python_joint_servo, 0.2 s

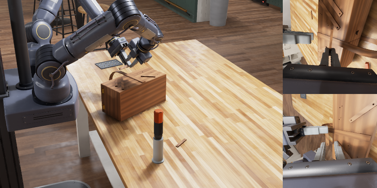R joints 8 51 31 91 -2 55 -9, 445 22 998, -28 60 -75, 37 -65 -66, 23. L joints 23 36 23 120 40 14 -22, 454 83 965, 30 -63 -72, -30 65 -70, 5. Torso joints 580. Base. Camera -92 -1621 1673, 30 85 -44, 94 -34 -1
right.servo_j([0.148, 0.886, 0.542, 1.590, -0.041, 0.953, -0.156])
right.gripper.move(0.023)
left.servo_j([0.398, 0.624, 0.406, 2.092, 0.693, 0.243, -0.379])
left.gripper.move(0.005)
torso.move(0.580)
base.move(0.000, 0.000, 0.000)

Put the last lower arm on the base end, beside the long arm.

right.servo_j([0.157, 0.923, 0.549, 1.563, -0.001, 0.954, -0.136])
left.servo_j([0.412, 0.632, 0.420, 2.088, 0.699, 0.244, -0.388])
left.gripper.move(0.000)
